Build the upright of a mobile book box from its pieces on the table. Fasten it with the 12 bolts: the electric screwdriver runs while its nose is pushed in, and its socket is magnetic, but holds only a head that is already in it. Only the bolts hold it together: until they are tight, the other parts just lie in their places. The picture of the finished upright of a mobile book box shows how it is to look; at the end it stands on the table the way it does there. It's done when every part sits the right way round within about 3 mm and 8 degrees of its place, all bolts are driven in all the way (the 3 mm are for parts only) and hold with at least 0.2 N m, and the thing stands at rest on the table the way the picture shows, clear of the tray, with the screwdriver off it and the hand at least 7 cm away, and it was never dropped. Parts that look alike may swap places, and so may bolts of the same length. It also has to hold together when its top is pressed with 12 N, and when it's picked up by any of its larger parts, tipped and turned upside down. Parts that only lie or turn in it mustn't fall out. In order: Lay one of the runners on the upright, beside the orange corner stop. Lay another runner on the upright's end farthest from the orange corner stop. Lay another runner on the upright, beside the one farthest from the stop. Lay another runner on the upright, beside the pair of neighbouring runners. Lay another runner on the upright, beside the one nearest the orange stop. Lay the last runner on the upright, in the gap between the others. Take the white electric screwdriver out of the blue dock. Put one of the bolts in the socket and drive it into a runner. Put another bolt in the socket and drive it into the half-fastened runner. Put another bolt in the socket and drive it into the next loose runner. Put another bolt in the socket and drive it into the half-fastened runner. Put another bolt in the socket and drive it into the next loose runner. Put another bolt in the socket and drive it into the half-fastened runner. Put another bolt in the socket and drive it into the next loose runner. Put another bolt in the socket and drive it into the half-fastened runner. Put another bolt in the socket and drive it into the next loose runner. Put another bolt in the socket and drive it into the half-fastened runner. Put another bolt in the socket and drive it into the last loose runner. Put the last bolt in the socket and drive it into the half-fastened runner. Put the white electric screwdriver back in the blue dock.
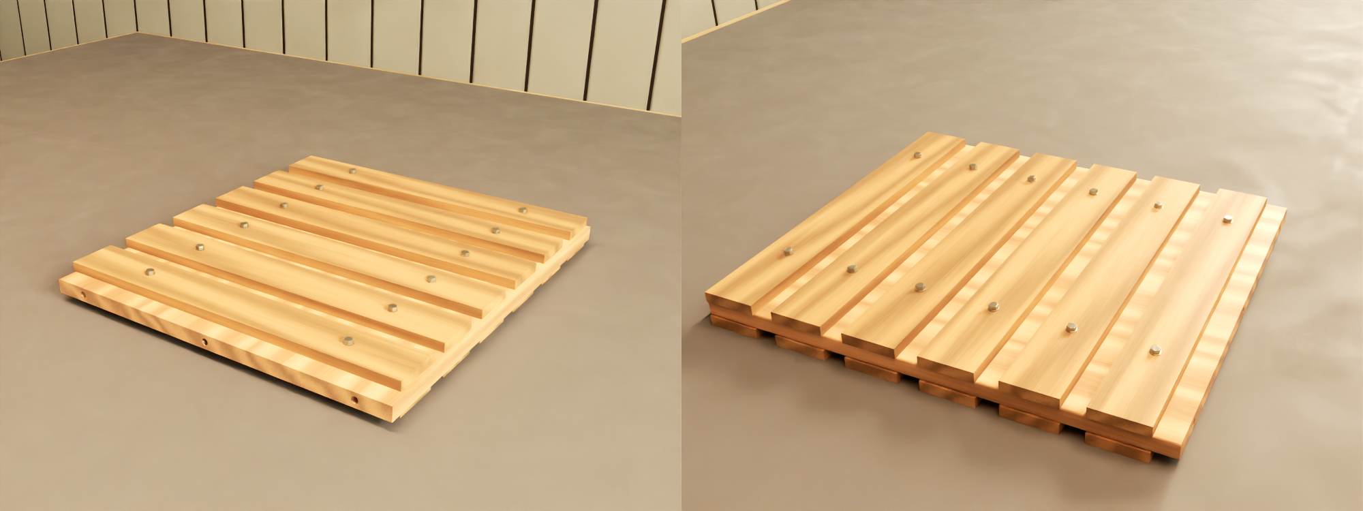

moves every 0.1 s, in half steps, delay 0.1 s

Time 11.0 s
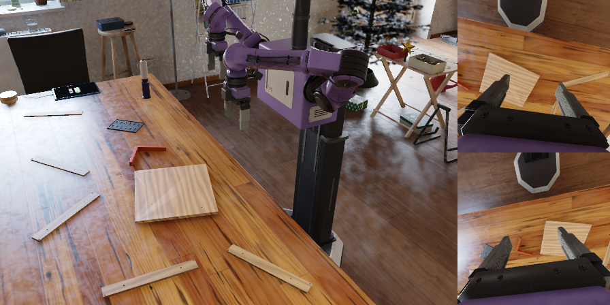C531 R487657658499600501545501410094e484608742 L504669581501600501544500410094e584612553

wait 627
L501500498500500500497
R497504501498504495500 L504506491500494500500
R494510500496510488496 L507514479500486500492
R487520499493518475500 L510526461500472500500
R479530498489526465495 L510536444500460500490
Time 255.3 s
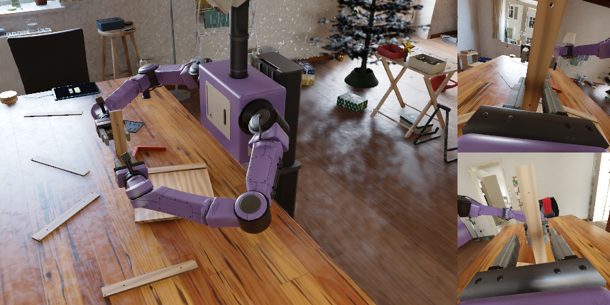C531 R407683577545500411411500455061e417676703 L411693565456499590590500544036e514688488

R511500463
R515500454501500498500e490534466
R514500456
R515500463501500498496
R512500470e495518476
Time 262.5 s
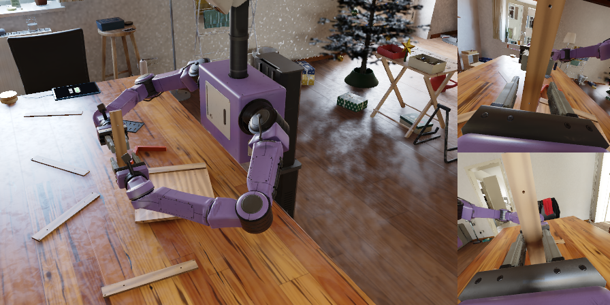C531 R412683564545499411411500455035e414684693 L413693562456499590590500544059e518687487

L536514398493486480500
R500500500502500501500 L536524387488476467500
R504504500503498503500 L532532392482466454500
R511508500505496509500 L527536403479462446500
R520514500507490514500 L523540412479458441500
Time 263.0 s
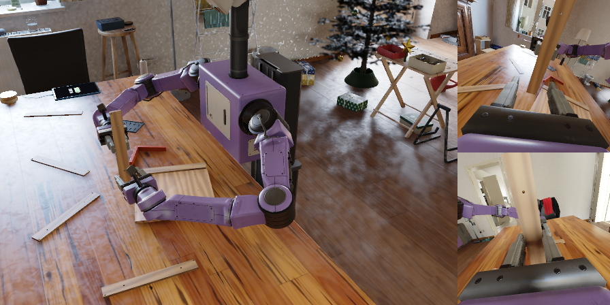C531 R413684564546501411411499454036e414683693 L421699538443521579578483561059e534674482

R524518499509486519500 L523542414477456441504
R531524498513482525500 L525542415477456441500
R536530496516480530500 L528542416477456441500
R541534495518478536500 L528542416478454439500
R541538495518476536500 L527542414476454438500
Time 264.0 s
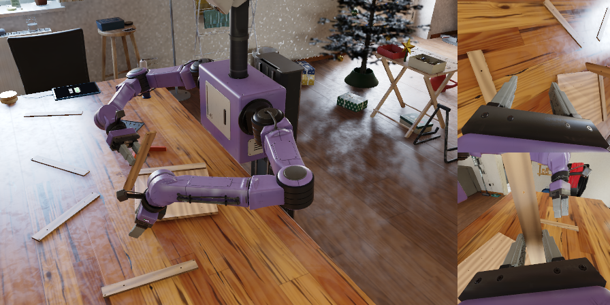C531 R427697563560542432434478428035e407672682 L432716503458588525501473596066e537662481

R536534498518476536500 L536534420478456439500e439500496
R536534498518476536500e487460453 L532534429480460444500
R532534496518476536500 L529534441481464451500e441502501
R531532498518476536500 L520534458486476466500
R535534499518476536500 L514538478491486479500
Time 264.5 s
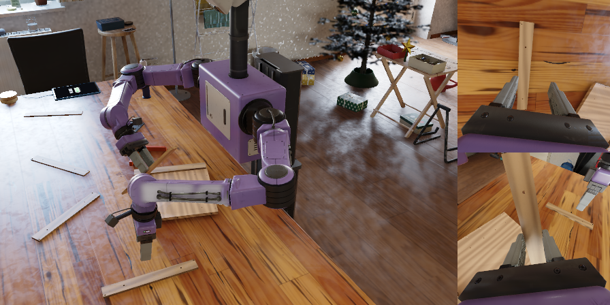C531 R435705562556566450456473414035e404664672 L439723486493600502465496594062e525662481

R535530499518478536500 L506526492
R534530497518478536500
R532532496518478536500
R530534495518476536500
R529534497518476536500 L500500500
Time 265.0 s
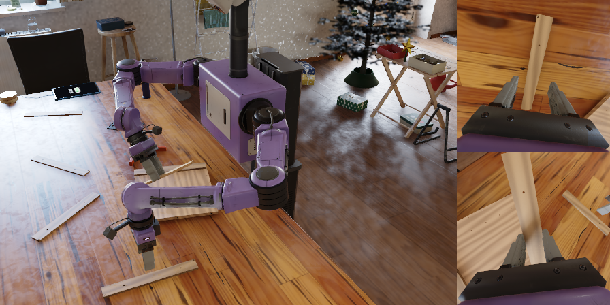C531 R442712561543585469478477405035e403655659 L441727485500600500461500592062e523663481

R529532497518476536500
R529532497518476536500
R529532497518476536500
R527532498518478536500
R525532497517478533500
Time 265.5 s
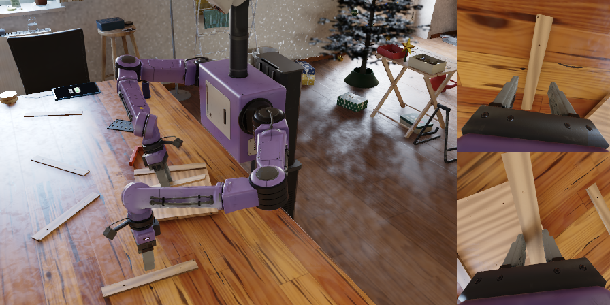C531 R448720561522597488501487401035e408646642 L440728484500600500461500592062e523663481

R522538498516480530500
R520546498513482525500
R518552499509486519500
R513554499505492513500
R509554499503494508500
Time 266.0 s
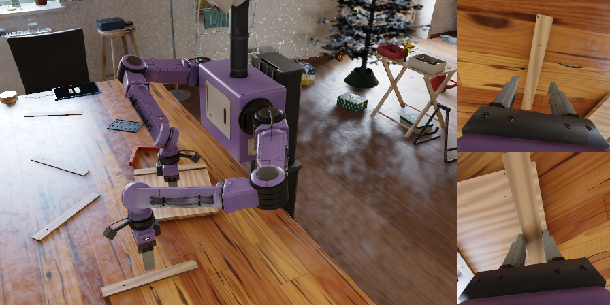C531 R453729560503600500516500401035e414644628 L441728484500600500461500592062e523663481

R506552500
R504546502501498503500
R504536502
R502522501
hold
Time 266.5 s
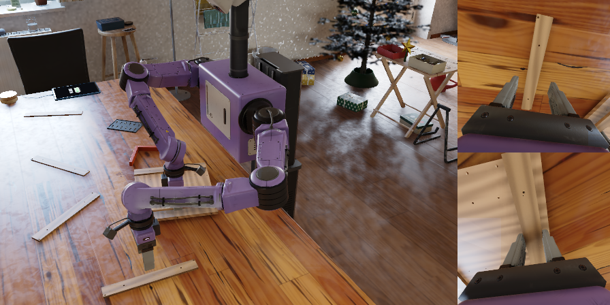C531 R454740560500600502518502402036e415648625 L440728484500600500461500592062e523663481

hold
hold
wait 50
R502504501
R502508501
R502510501
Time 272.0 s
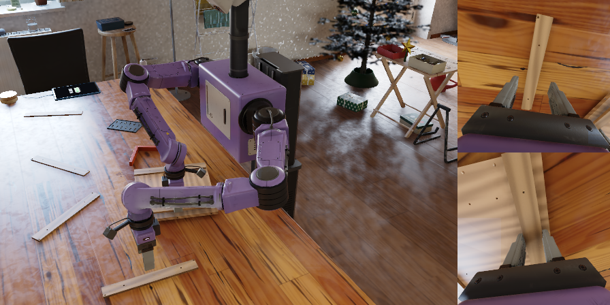C531 R454741560500600502518502402035e415649624 L440727484500600500461500592062e523663481

R500508500
R501508498
R501508498
R498508499
R500500500500500500500
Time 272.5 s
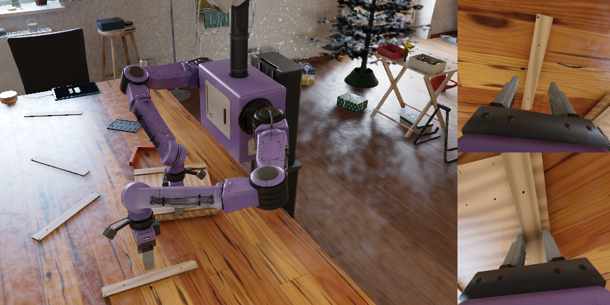C531 R454743560501600501518501402036e416650624 L440727485500600500461500592062e523663481

hold
hold
hold
hold
hold
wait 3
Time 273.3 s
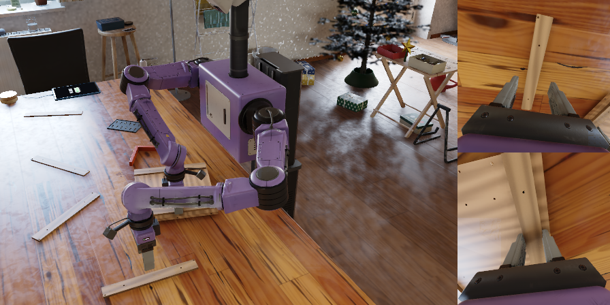C531 R454742560501600502518502402035e415650624 L440728484500600500461500592062e523663481

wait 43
R500498500
R501500498
R501506498499500497500
R503508499
R502510501
R500500500500500500500
hold
hold
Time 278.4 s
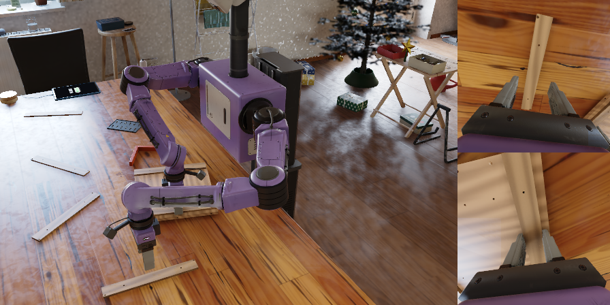C531 R454743560501600502518501402036e415650624 L440728484500600500461500592062e523663481

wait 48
R502500501
hold
hold
R503504499
R503506499
R500500500
hold
hold
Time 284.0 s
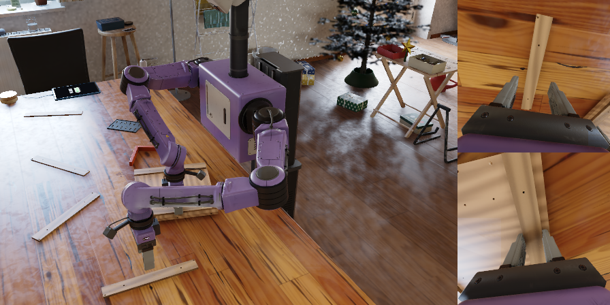C531 R454743560501600502518501402036e415650624 L440727485500600500461500592062e523663481

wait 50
R503500499
R503498499499500497500
hold
R500502500500500496500
R500508500
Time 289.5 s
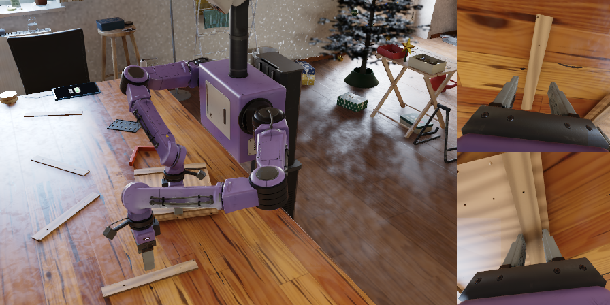C531 R454742560502600501518501402035e415651624 L440727485500600500461500592062e523663481

R501512503502500496500
R500500500500500500500
R500498500501500498500
hold
hold
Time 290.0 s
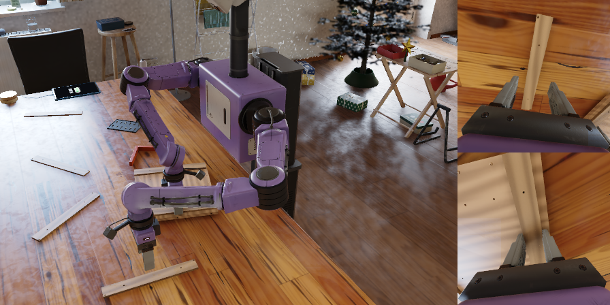C531 R454743560503600502518501402036e415651625 L440728484500600500461500592062e523663481

hold
hold
hold
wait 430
R502500501500500500514
R502500501501500498507
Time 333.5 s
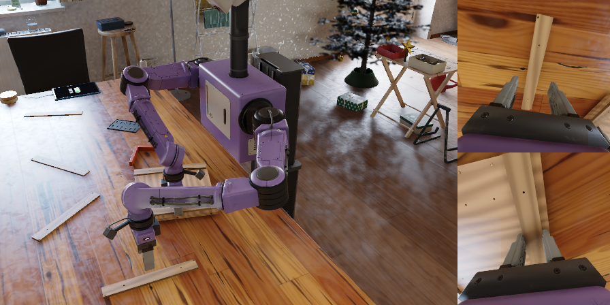C531 R454742560503600502518501402050e415651625 L440728484500600500461500592062e523663481

hold
hold
hold
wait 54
R499490502 L504506502
R499478502 L508518506500500500497
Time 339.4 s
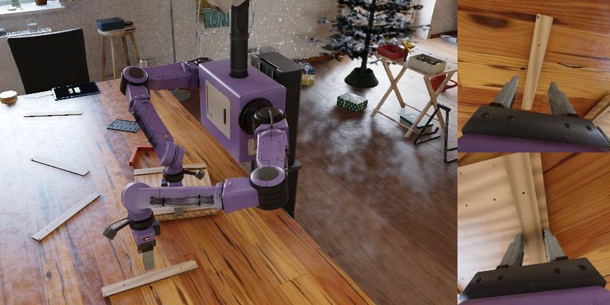C531 R454742560504600502518501402042e415651625 L441728485500600500461500592062e523663481

R497456503497502497500 L520536510500500500507
R493436506495506491505 L532550516500500500497
R480422518491514481500 L539556516
R462416530483524467500 L535554515500500500496
R443426543478532454500 L526548511
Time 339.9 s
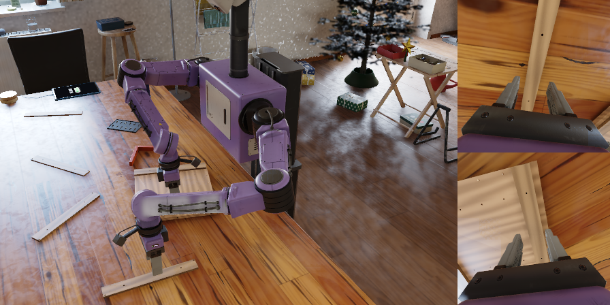C531 R451729562514599496511494401047e410647636 L447738487500600500461500592053e528665481

R429440551473538445500 L517542507
R423452555472540443500 L507536503
R419458555471540440503 L504532502500500500495
R418456557471540440500 L502524501
R415452558471542440500 L502512501500500500497
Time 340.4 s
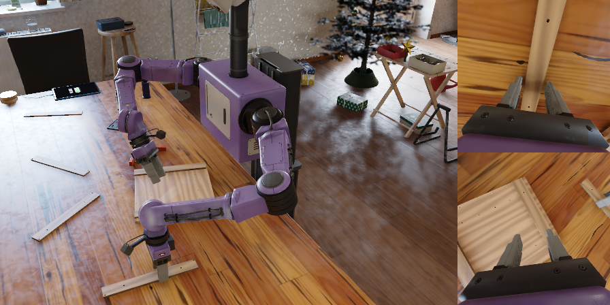C531 R435717573547582467476476406050e404658675 L449746488500600500461500592048e528667481

R417450559471542440500
R420450556471542440503 L502500501500500500460
R420452556471542440500 L500500500500500500460
R419452555471542440500 L500500500500500500490
R413450557471542440500 L500500500500500500490
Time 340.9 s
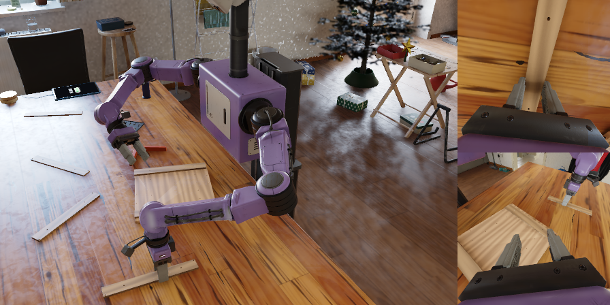C531 R417705587560542432434478428054e413668700 L449746488500600500461500592036e528667481

R409448557468540441504 L500500500500500500490
R412452555469538444500
R419458549473536450500
R434468540478530458500
R449474529483522467500
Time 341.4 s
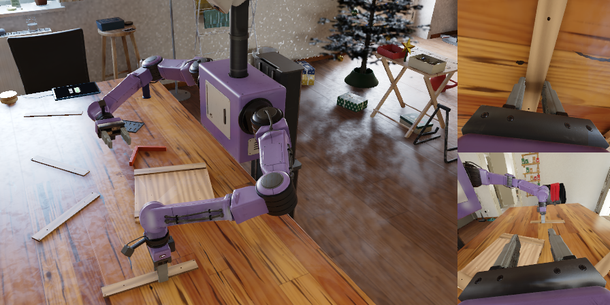C531 R400695597548506413413495451058e421670711 L449746488500600500461500592036e528667481

R466484518490514478500
hold
hold
hold
hold
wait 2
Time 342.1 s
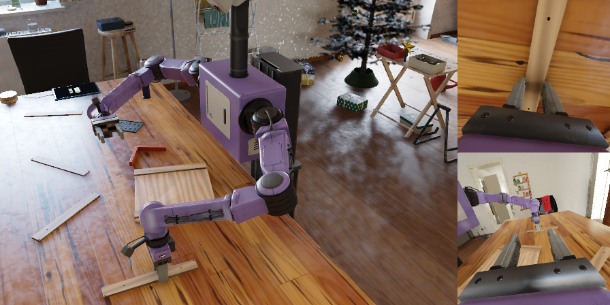C531 R397694599545500411411500455058e422671712 L449746488500600500461500592036e528667481

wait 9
L500498500
L501488498
L501474498
R500500500 L500456500
L499442502
L498424506501502503500
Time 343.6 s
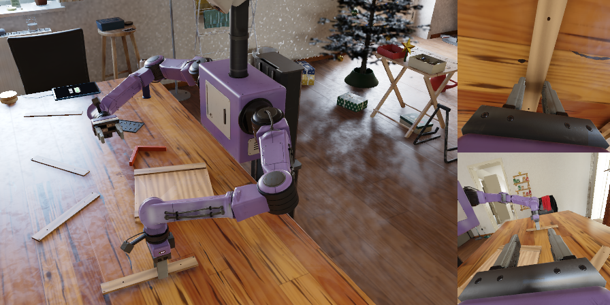C531 R397694599545500411411500455058e422671712 L449740488500600500461500592036e530665481

L495410511502504505500
L486402522504510512500
L479408535508514518500
L473428545511520526500
L470450552513524531500
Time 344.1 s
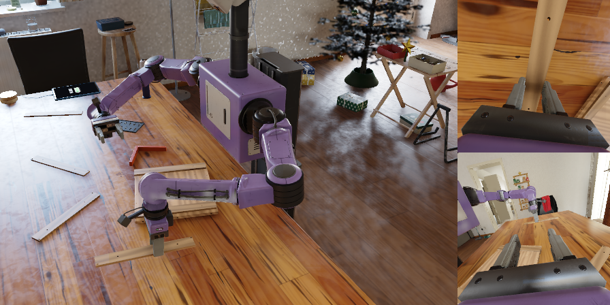C531 R397694599545500411411500455058e422671712 L445720494487599505471491595036e534660481

L468470556514526534500
L467478558513526536500
L467482558515526537500
L467482558515526537500
L469480559515526537500
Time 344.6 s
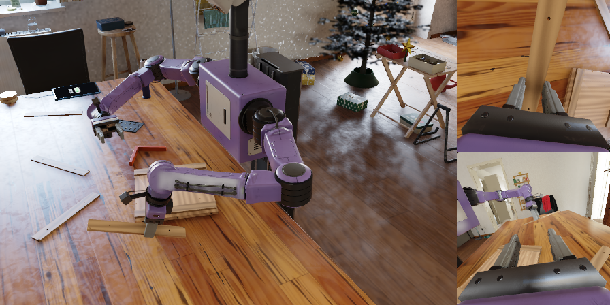C531 R397694599545500411411500455058e422671712 L439715506466592518492478597036e539661481

L468480560515526537500
L468480562515526537500
L468480562513526536500
L467480564513526536500e504514502
L469480563513526536500
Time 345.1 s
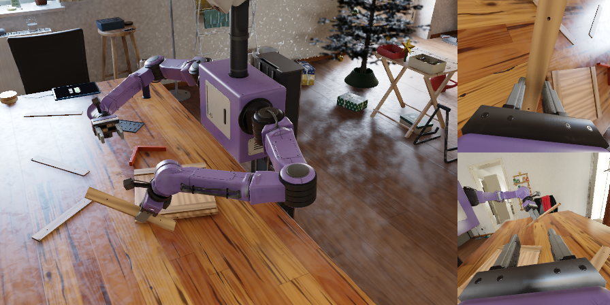C531 R397694599545500411411500455058e422671712 L432711519449578535518470594036e541662481

L471480564515526537500
L471478559515526537500
L471478559515526537500
L471478559515526537500
L472478562515526537500
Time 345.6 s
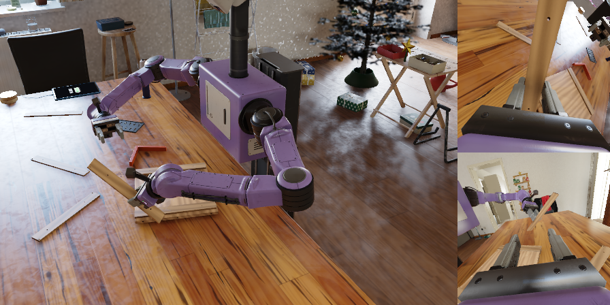C531 R397694599545500411411500455058e422671712 L425706534439556556547469582036e539665481

L473478560513526536500
L474476558513524536500
R501498498 L476476557513524536500
R506490490 L476474557515526537500
R514478478 L476474557515526537500
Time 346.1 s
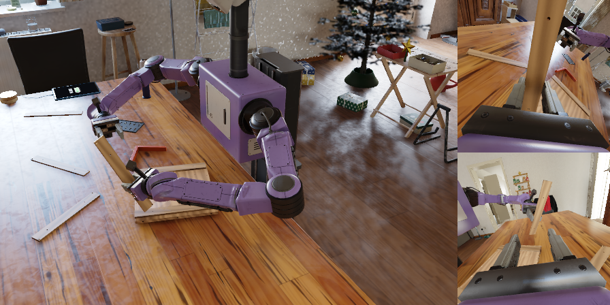C531 R397693598545500411411500455058e422671712 L419701547439532573569477568036e532671481

R521464459 L478474558515526537500
R528456444 L480476559513526536500
R531458437 L482476558513524536500
R533464436 L483476556514524534500
R529476441e485518474 L484480548511522531500
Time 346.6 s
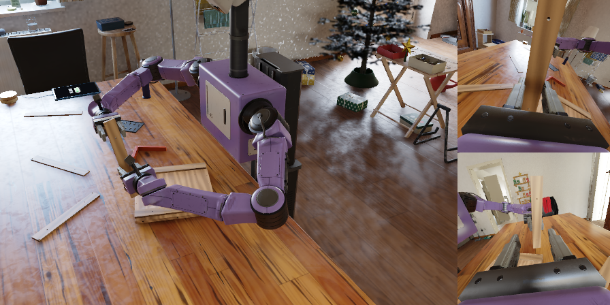C531 R402685587545500411411500455058e419670708 L415696558448511585584490553036e523683485

R527484446 L485482541509518525500e461550527
R521492455e490530476 L487486531507514520500
R519494465 L493490523506510516500
R513496479 L496492514
hold
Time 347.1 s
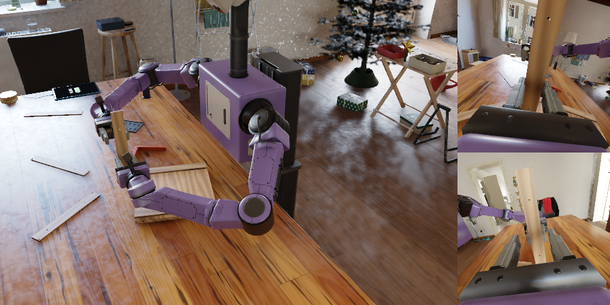C531 R407683577545500411411500455058e417675703 L412693565456499590590500544036e516691489

hold
R500500500 L500500500
hold
hold
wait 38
R502500496500500500503e502510496
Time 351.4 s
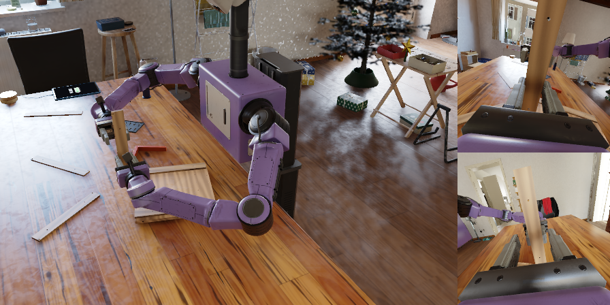C531 R407683577545500411411500455059e417675703 L412693565456499590590501544036e516692489

R509502484
R514502471498500499493e496530479
R519502460e494536472
R520502456498500499497
R519500460
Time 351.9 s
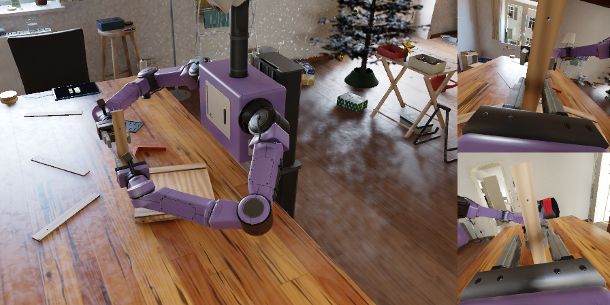C531 R410683571545499411411500455052e416681699 L412693565456499590590501544036e516691490

R518502468
R514504471
R513504475
hold
R503500493500500500503
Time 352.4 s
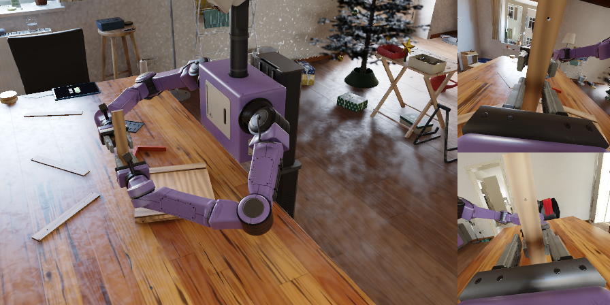C531 R413684565545499411411500455052e414683694 L412693565456499590590501544036e516691490

hold
R500500500500500500494
hold
hold
hold
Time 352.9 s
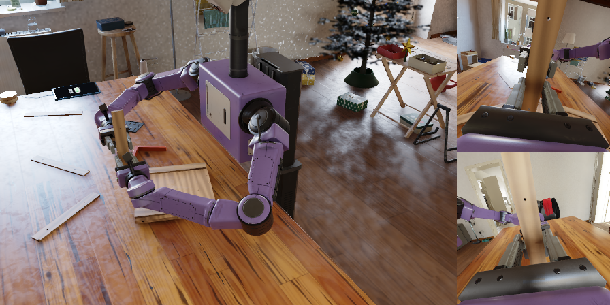C531 R413684565545499411411500455047e414683694 L412693565456499590590501544036e516691490

R502498501500500500497
hold
R500500500500500500460
R500500500500500500460
R500500500500500500490
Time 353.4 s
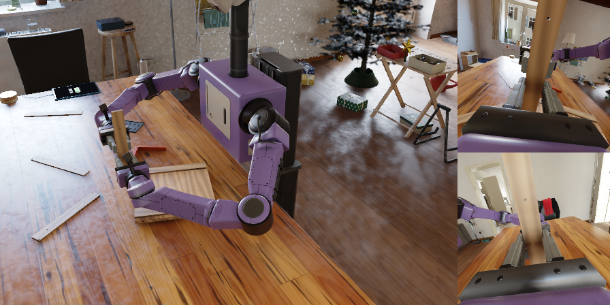C531 R413684565545498411411500455036e414683694 L412693565456499590590501544036e516691490

R500500500500500500490
R500500500500500500490
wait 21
L500498500500500500522
hold
hold
hold
hold
hold
hold
L505500493
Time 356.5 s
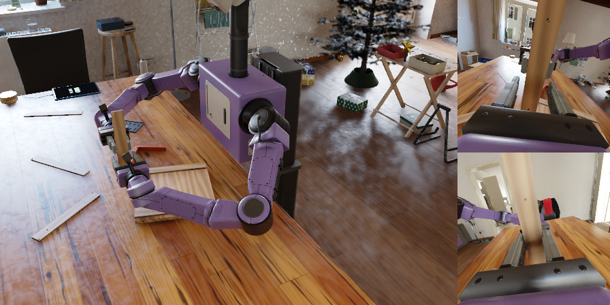C531 R413684565545499411411500455036e414683694 L412693565456499590590501544058e516691489

L510500482
L517500464
L524500447
L533502431
L538502418
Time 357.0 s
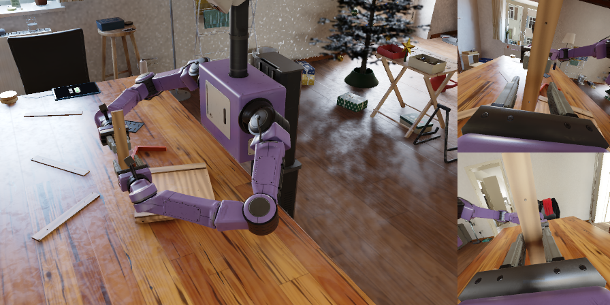C531 R413684565545499411411500455036e414683694 L416693556456499590590501544058e522689488

R502502501503502497500 L543504412
R504504500508502497500e503504503 L545504408
R508510501516504494500 L542502414
R511516500522504490500 L539500423
R515520500530506486500 L532498440
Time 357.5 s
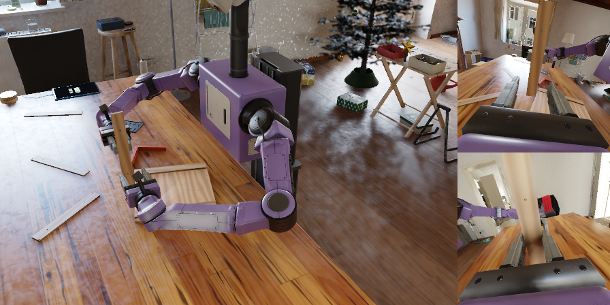C531 R414685565543504410410506457036e414682695 L425693538456499590590501544058e533683485

R520524498535506484500 L524498454
R524526499539508484500 L514498471
R525530502539510484500
R527530503542510483500
R526532504542510483500
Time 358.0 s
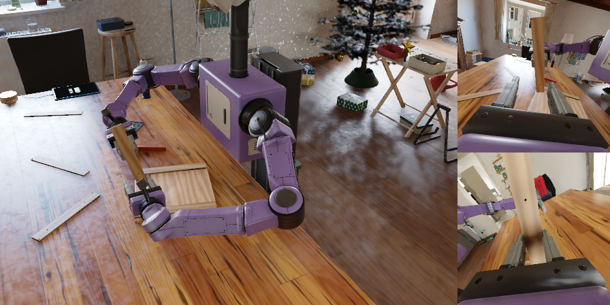C531 R420691564539524411410529468036e412672696 L428693531456498590590501544058e536681484

R524532504542510483500
R523532501542512483500
R523530501542514483500e486448481
R524526504541516485500 Le498498499
R526526506541516485500 L500500500
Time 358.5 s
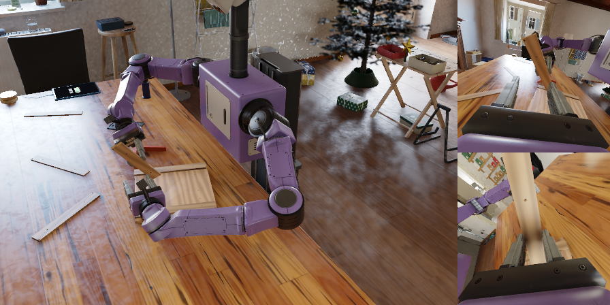C531 R425698565536546419413548488036e409660693 L428693531456499590590501544058e536681484

R526522506540518486500
R526526506540520486500
R524528504540522488500e494442463
R524528504540524488500
R524528504539526490500
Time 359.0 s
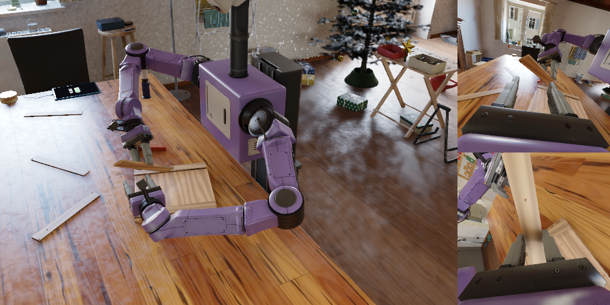C531 R431705566529567431419556520036e407647685 L428693531456499590590501544058e536681484

R524526504537526489500
R526528506536526491500
R523528507536526491500
R523528507537528494500
R521526507536530496500
